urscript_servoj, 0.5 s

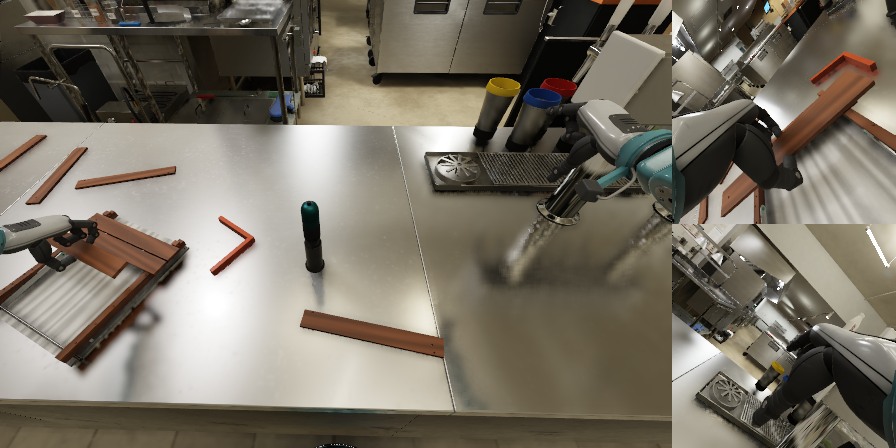R joints 26 62 -9 117 26 -45 41, 587 -380 316, 64 0 -77, 77 0 64, 72, tips 15 -12 123, 15 105 124, 6 44 75. L joints 28 45 14 62 73 -71 -59, 518 544 92, 15 -7 -99, -90 41 -17, 20, tips 16 -22 107, 17 -70 108, 6 -45 63. Torso joints 298. Base. Head 0 48. Camera 151 0 591, 67 0 -74, 0 -100 0
servoj([0.4585, 1.0790, -0.1633, 2.0442, 0.4587, -0.7936, 0.7236]) # right
rq_move(64) # right
set_thumb([0.015, -0.012, 0.123]) # right
set_index([0.015, 0.105, 0.124]) # right
set_middle([0.006, 0.044, 0.075]) # right
servoj([0.4932, 0.7932, 0.2522, 1.0752, 1.2692, -1.2331, -1.0217]) # left
rq_move(202) # left
set_thumb([0.016, -0.022, 0.107]) # left
set_index([0.017, -0.070, 0.108]) # left
set_middle([0.006, -0.045, 0.063]) # left
set_torso([0.298])
set_base([0.000, 0.000, 0.0000])
set_head([-0.0010, 0.8386])

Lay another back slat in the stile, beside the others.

servoj([0.4570, 1.0790, -0.1622, 2.0446, 0.4580, -0.7926, 0.7241]) # right
set_thumb([0.015, -0.012, 0.124]) # right
set_index([0.015, 0.106, 0.124]) # right
set_middle([0.006, 0.044, 0.074]) # right
servoj([0.5201, 0.7559, 0.2332, 1.0114, 1.2596, -1.1852, -1.0689]) # left
rq_move(241) # left
set_thumb([0.017, -0.031, 0.103]) # left
set_index([0.019, -0.060, 0.104]) # left
set_middle([0.006, -0.044, 0.063]) # left
set_base([0.000, 0.000, 0.0002])
